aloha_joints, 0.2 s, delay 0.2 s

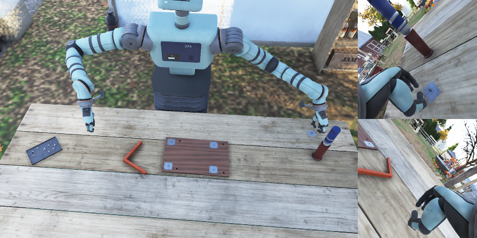R joints 6 78 -2 120 80 -68 45, 451 -381 881, 0 0 -100, 99 16 0, 4, tips 15 27 90, 15 52 92, 6 37 62. L joints -13 47 44 83 74 -72 12, 295 702 786, 0 0 -100, -86 -50 0, 5, tips 14 -27 90, 15 -52 91, 5 -36 62. Torso joints 211. Base. Camera 1201 86 1905, -63 -6 -77, -9 100 0
[-0.221, 0.820, 0.760, 1.453, 1.299, -1.254, 0.206, 0.06, 0.014, -0.027, 0.090, 0.015, -0.052, 0.091, 0.005, -0.036, 0.062, 0.112, 1.358, -0.029, 2.087, 1.394, -1.180, 0.778, 0.06, 0.015, 0.027, 0.090, 0.015, 0.052, 0.092, 0.006, 0.037, 0.062, 0.211, 0.000, 0.000, 0.000]

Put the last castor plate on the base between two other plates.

[-0.213, 0.777, 0.729, 1.469, 1.240, -1.218, 0.218, 0.06, 0.014, -0.027, 0.090, 0.015, -0.052, 0.091, 0.005, -0.036, 0.062, 0.113, 1.356, -0.030, 2.086, 1.394, -1.180, 0.778, 0.06, 0.015, 0.027, 0.090, 0.015, 0.052, 0.092, 0.006, 0.037, 0.062, 0.211, 0.000, 0.000, 0.000]
